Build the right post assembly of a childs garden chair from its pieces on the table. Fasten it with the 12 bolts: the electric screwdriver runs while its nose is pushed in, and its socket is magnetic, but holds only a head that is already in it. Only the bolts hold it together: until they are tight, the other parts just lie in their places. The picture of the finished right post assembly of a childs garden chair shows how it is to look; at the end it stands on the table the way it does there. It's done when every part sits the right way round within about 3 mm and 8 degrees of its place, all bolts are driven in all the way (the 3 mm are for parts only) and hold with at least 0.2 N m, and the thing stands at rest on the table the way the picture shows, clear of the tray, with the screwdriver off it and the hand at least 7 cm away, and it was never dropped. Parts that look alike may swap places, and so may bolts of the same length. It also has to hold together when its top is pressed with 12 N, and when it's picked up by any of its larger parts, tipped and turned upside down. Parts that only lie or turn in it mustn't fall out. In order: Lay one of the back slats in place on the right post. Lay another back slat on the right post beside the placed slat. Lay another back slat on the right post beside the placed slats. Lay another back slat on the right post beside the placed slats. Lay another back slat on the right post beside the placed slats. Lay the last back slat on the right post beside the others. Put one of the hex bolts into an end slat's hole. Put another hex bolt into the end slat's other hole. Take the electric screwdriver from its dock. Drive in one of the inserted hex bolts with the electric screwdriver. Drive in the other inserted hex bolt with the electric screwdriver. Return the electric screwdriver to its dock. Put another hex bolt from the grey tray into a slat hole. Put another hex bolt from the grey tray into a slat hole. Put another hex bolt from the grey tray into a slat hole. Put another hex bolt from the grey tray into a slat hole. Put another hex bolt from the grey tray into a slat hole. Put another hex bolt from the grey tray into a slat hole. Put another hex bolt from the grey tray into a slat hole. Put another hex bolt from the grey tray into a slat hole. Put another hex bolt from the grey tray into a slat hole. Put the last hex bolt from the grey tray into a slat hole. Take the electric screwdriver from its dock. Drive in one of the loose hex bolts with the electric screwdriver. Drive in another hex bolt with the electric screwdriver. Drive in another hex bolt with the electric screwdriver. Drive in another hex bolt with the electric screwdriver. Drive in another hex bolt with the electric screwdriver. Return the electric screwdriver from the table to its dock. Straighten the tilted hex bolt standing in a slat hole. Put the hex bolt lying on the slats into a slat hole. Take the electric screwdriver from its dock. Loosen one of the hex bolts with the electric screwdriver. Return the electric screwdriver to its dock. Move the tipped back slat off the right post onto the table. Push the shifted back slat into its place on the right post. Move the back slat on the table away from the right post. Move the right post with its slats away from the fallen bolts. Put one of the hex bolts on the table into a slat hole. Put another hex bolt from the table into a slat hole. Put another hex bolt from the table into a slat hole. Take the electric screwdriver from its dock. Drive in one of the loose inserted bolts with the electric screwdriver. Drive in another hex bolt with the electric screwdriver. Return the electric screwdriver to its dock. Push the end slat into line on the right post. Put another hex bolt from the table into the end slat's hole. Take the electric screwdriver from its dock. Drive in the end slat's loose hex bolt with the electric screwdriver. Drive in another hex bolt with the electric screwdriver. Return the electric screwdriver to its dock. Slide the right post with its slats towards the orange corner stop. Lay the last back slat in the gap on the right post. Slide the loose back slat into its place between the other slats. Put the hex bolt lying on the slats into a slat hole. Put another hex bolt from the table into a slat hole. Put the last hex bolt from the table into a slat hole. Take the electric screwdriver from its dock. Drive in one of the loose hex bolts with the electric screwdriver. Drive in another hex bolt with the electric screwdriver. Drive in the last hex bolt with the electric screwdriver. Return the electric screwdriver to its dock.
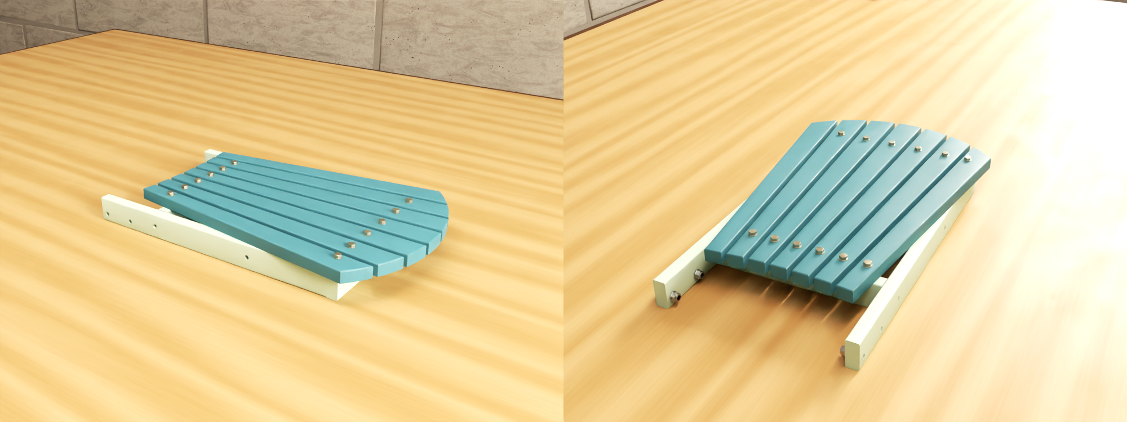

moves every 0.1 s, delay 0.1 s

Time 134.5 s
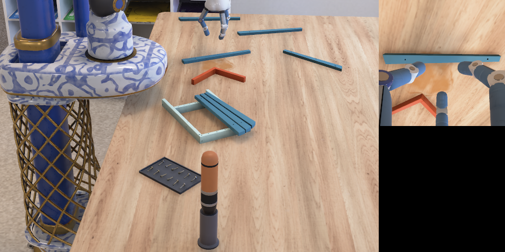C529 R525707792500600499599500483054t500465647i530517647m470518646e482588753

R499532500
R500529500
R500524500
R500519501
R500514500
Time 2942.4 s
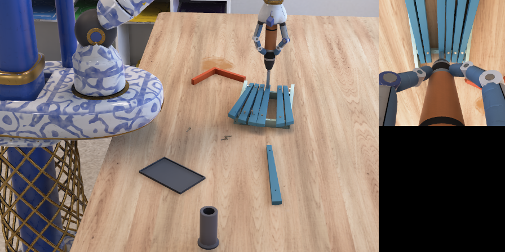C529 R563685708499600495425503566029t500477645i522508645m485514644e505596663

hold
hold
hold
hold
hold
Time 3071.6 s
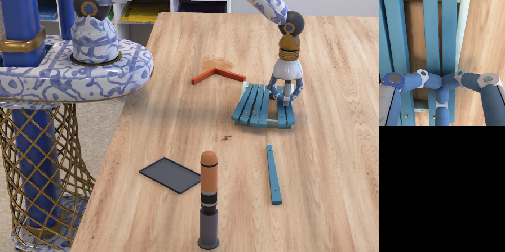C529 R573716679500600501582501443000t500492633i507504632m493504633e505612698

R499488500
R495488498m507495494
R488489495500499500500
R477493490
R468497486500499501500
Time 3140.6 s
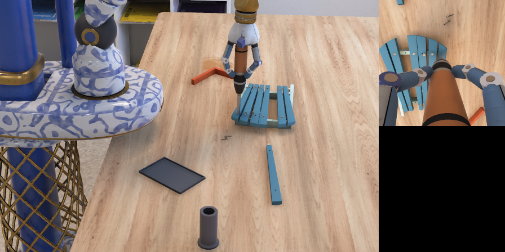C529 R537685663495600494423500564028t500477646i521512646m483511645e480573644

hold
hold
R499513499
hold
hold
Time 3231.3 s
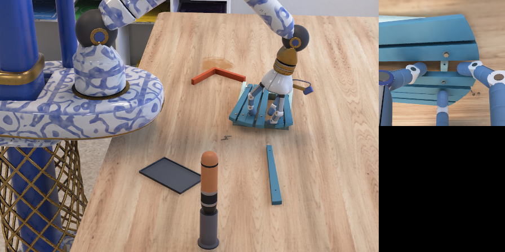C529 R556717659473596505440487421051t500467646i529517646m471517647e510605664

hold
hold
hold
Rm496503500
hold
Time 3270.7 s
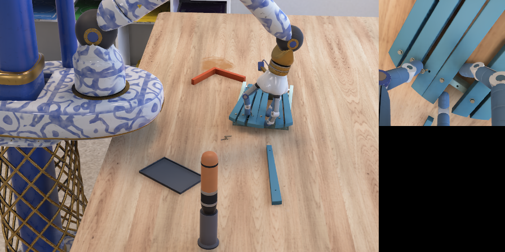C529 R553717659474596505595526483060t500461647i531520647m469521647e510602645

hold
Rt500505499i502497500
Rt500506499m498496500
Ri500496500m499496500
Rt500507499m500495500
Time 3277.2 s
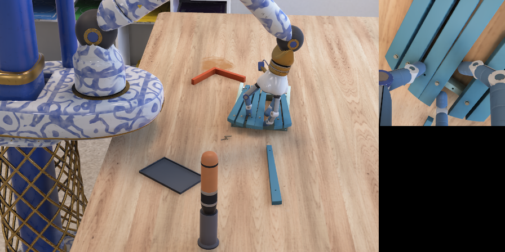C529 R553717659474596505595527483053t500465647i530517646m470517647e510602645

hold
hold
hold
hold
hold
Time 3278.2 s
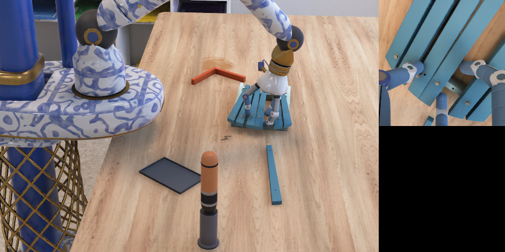C529 R553717659474596505595527483062t500461647i533519646m466519647e510602645

Rt500497500i504502500m497503500
Ri504502500m498502500
hold
hold
R500499500
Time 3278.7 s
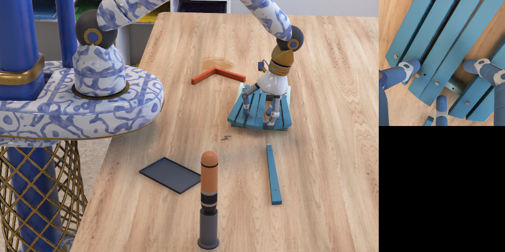C529 R553717659474596505595527483071t500456647i537522646m462521647e510602645

R500498500
R500496500
R500495500
R500493500
R500491500
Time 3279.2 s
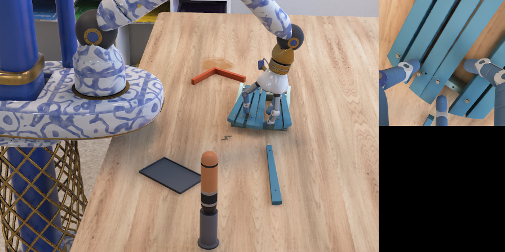C529 R553716659474596505595527483071t500456647i538522646m462521647e509601645

R500489500
R500488500
R500488500
R500487500
R500487500
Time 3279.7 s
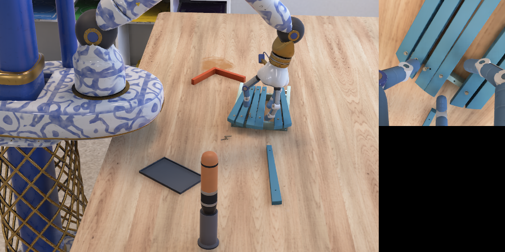C529 R553710659474596505595527484071t500456647i538522646m462521647e507597645

R500489500
R500493500
hold
hold
hold
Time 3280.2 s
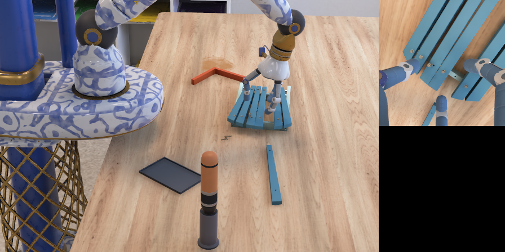C529 R553706659474596505595527484071t500456647i538522646m462521647e506596645

hold
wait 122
R502499501501495499500t500496500i504502500m497503500
R506498504502484496500
R510498507504476493500m497502500
R511498508504473492500
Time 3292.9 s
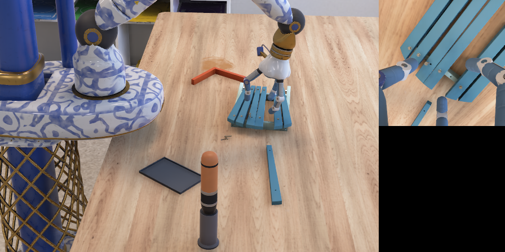C529 R555706660477597504597523498078t500453647i541524646m460524647e506596645

R511498508504473492500
R510497509503472492500
R511497508502472492500
R511497508501472493500e499499495
R511498508501473493500
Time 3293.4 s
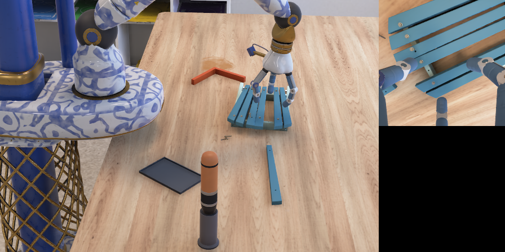C529 R562705665490599501585508552079t500452647i541524646m459524646e505594644

R511499508501473493500
R510501508500475494500
R509505506500481495500
R506509504500488497500
R503510502
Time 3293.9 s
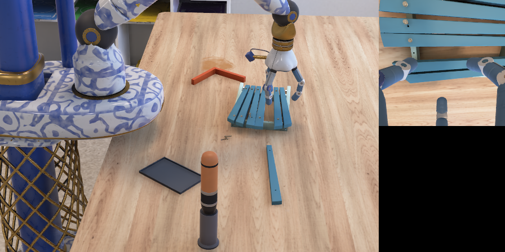C529 R566706669499600500561501579079t500452647i541524646m459524647e506595643

R501508501
hold
R500501500
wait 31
R500501500
R500507500
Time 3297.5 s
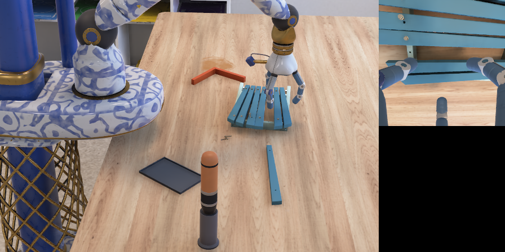C529 R567709669499600500560501580079t500452647i541524646m459524647e507597643

R500512500
R500513500
R500510500
R500506500
hold
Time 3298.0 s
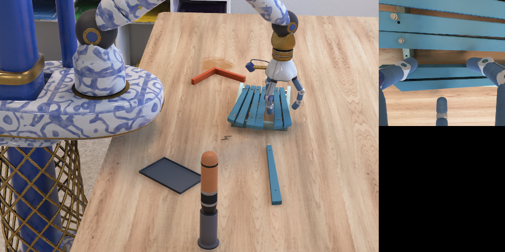C529 R567714669499600500560501580079t500452647i541524646m459524646e509600644

hold
hold
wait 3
R500502500
R500505500
R500506500
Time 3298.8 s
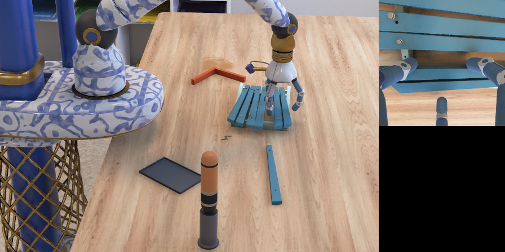C529 R567715669499600500560501580079t500452647i541524646m459524646e510601644

R500506500
R500505500
R500505499
R500504499
R500503500
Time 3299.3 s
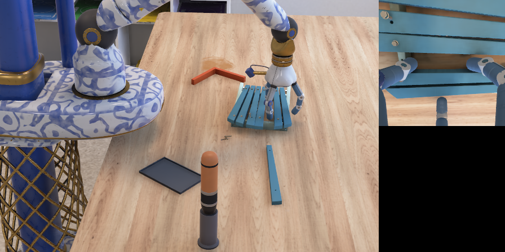C529 R567718669499600500560501580079t500452647i541524646m459524646e511602644

R500503500
R499503500
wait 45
Rt500502500i499499500m501499500
Rt500507500i494496500m506496500
Rt500512500i490494500m510494500
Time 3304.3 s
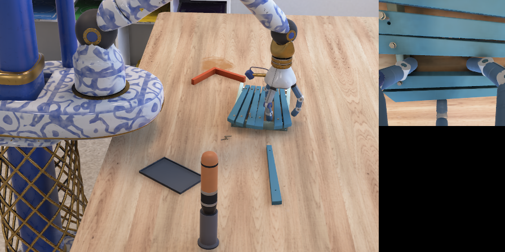C529 R567719669499600500560501580078t500453647i541524646m459523647e511603644

Rt500512500i490494500m510494500
Rt500512500i490494500m511494500
R500500500t500512500i490494500m499501500
Rt500499500i489494500
Ri488495500
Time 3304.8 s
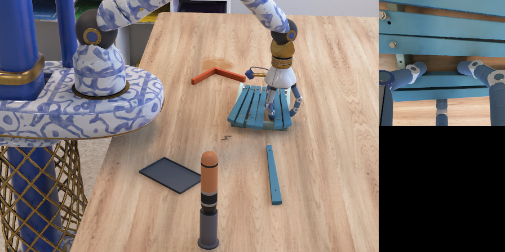C529 R567719669499600500560501580054t500468648i528515647m464521647e511603644

Rt500503499i493497499m503498499
Rt500512497i491497495m511494497
Rt500518495i484494492m518490495
Rt500518494i480492490m522487493
Ri483495493m523486493
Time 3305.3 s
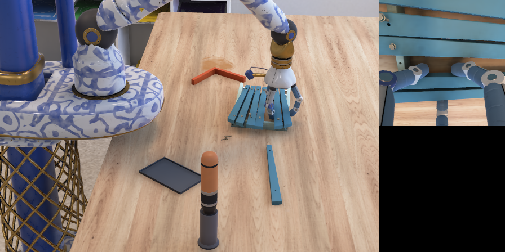C529 R567719669499600500560501580045t500472646i521508645m465522646e511603644

Ri486499495m521485493
Ri488502496
Rm521484493
R501499500500499500500i487503496
Ri487504496
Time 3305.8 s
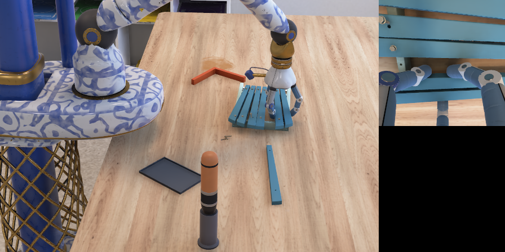C529 R567719669499600500560501580042t500474646i519506644m465522647e511603644

hold
Ri487505496m521483492
hold
Ri486506496
hold
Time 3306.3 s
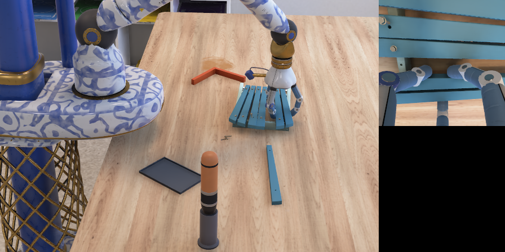C529 R567719669499600500559500581042t500475646i519507644m464522647e511603644

Ri486507496m521482492
Ri487507497
Rt500510496
hold
hold
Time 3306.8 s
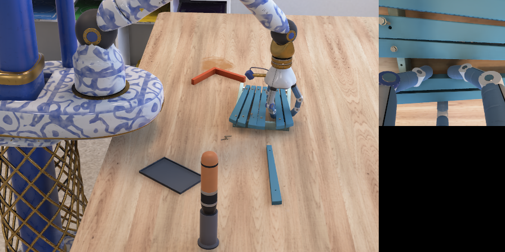C529 R567719669499600500559500581041t500476645i518507644m464522647e511603644

Rt499510496
Rt499510496
Rt499510496
Rt499510496
Rt499510496
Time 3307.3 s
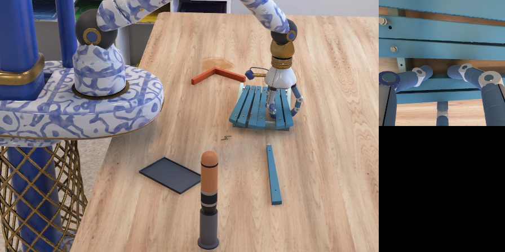C529 R567719669499600500559500581041t500476645i518507644m464522647e511603644

Rt499510496i488507497
Rt499510496
Rt499510496
Rt499510496
Rt499510496
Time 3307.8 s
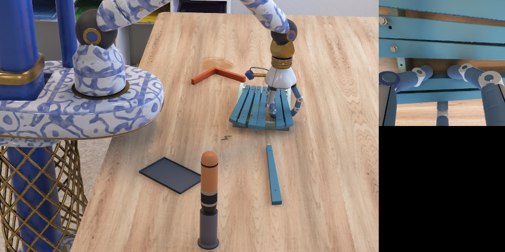C529 R567719669499600500559500581041t500476645i518507644m464522647e511603644

Rt499510496i489507498
Rt499510496
Rt499510496
Rt499510496m522482491
Rt499510496
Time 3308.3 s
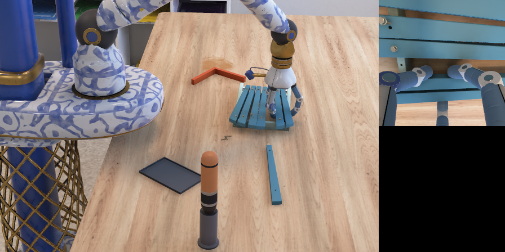C529 R567719669499600500559500581042t500476645i518507645m464522647e511603644

Rt499510496
Rt499510496
Rt499510496
R500499500t499510496
R496499501499502500500t499510496
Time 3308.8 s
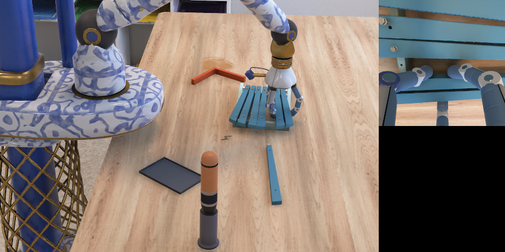C529 R567719669499600500559500581042t500476645i518507645m464522646e511603644

R491499503499504500500t499509496i489507497
R484500506500505500500t499508496
R480500509500506500500t499507497
R477499510500506500500t499506498
R477499510500506500500t500508497i490496494m526486493
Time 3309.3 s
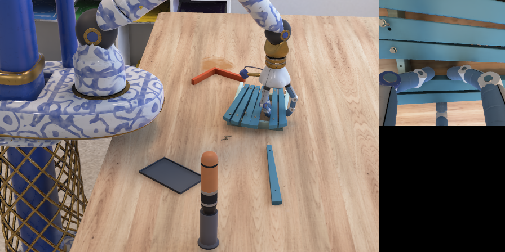C529 R561719671500600499565501576039t500479644i516508644m460521646e508598647

R478499509500507500500
R478499509500507501500
R477499509500506501500i492498496
R477499509500506501500
R478499509500506501500
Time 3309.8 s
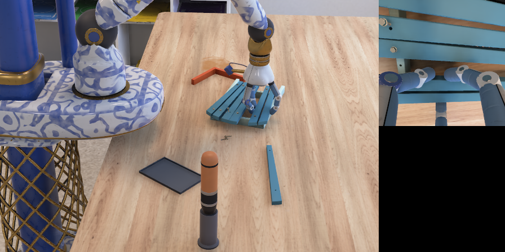C529 R550719675500600499572500569037t500480644i514504641m460521647e504594650

R478499510500506501500
R478499509500506500500i494500498
R477500509500506500500
R478499509500506501500t500506497
R478499509500506501500
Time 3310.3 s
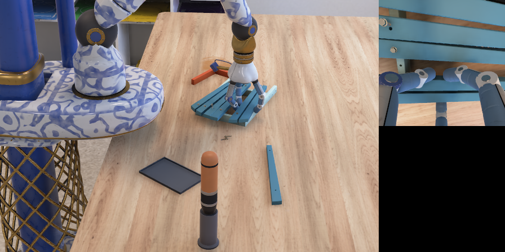C529 R538719679500600499581500559036t500481644i513503641m460522647e499588656

R478499509500506501500
R478499509500505500500
R478499509500505500500
R478499508500506500500
R480499507501506501500
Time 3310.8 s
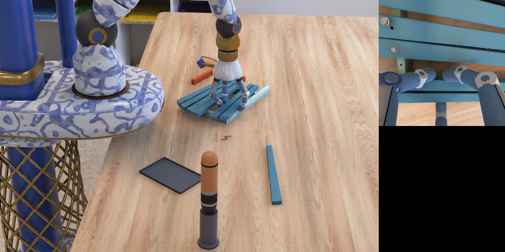C529 R528719682500600499586500551035t500481643i512503641m460522647e495585661

R481499507500505501500
R484499506500504501500
R488499505500503500500
R493499503
hold
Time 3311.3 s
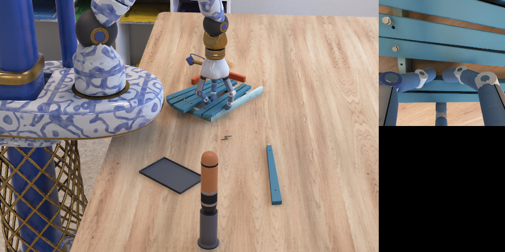C529 R519719685500600500591500542035t500481643i512503641m459522647e491582665

hold
hold
hold
hold
hold
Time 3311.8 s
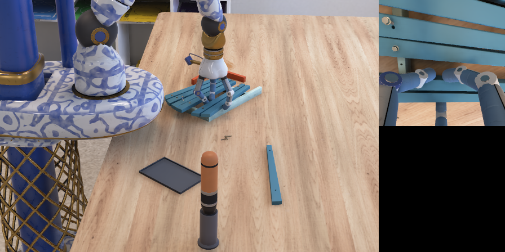C529 R518719685500600500591501542035t500481643i512503641m459522647e491582665

hold
hold
hold
hold
hold
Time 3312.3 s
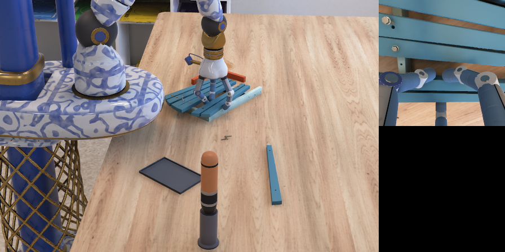C529 R519719685500600500591501542035t500481643i512503641m459522647e491582665

hold
hold
hold
hold
hold
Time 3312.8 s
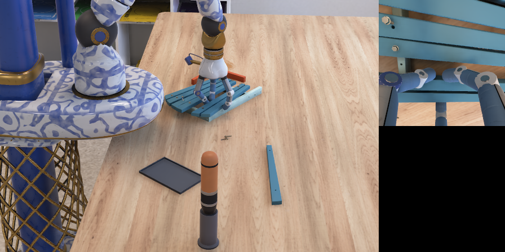C529 R519719685500600500591500542035t500481643i512503641m459522647e491582665

hold
hold
hold
hold
hold
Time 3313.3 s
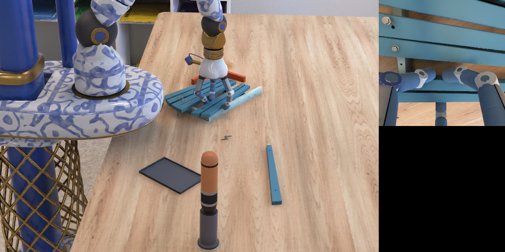C529 R519719685500600500591500542035t500481643i512503641m459522647e491582665

hold
hold
hold
hold
hold
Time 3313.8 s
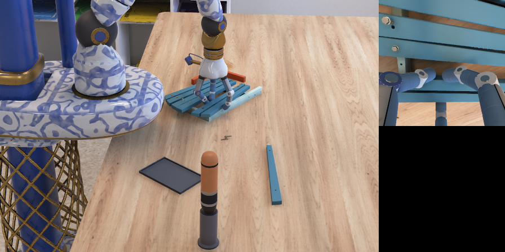C529 R519719685500600500591500542035t500481643i512503641m459522647e491582665

hold
hold
hold
hold
hold
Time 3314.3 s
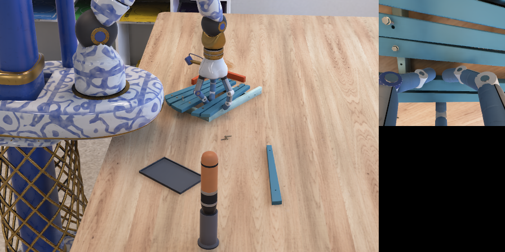C529 R519719685500600500591500542035t500481643i512503641m459522647e491582665

hold
hold
hold
hold
hold
